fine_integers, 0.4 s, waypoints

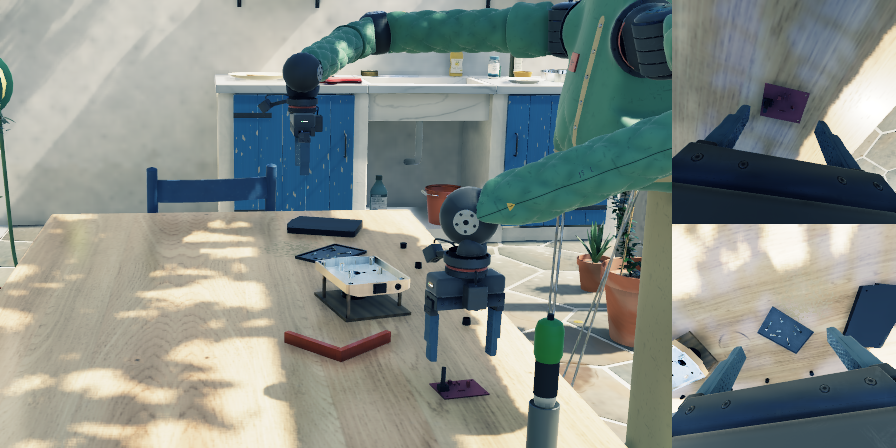R 741 -146 212, 0 0 -100, 0 -100 0, 110. L 573 648 67, 1 0 -100, -99 -17 -1, 88. Camera 951 1983 593, -13 -96 -24, -99 13 2
74096,-14628,21153,-31404,42,24,11000,57277,64829,6710,-23959,20187,-81,8800

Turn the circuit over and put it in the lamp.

74116,-14619,21146,-31406,43,26,11000,57308,64722,1280,-23906,20159,-12,8800
